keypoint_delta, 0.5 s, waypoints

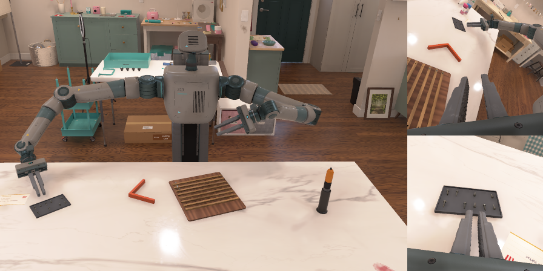R -707 984 1337, 52 46 -72, -81 0 -58, 11. L 87 747 1531, -91 42 -3, -33 -65 69, 24. Base. Camera 1775, 1 45 89, 100 -3 0

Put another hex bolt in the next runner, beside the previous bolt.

R533508459499500498498500499 L500500500500500500500500500 B500500500
